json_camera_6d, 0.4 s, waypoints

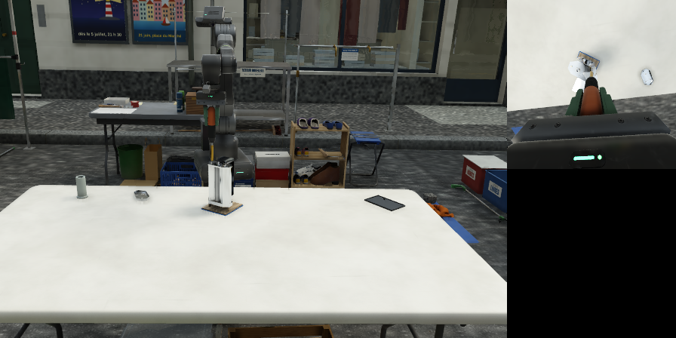R -165 -184 1815, -1 95 31, -100 -2 2, 30. Base. Camera 1518, 2 -95 -31
{"arm": {"position": [-0.165, -0.184, 1.815], "rotation": [-0.023, 0.310, -0.950, -1.000, -0.019, 0.018], "gripper": 0.030}, "base": [0.000, 0.000, 0.000]}

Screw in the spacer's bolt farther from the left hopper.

{"arm": {"position": [-0.165, -0.178, 1.818], "rotation": [-0.024, 0.324, -0.946, -1.000, -0.023, 0.017], "gripper": 0.000}, "base": [0.000, -0.001, 0.000]}
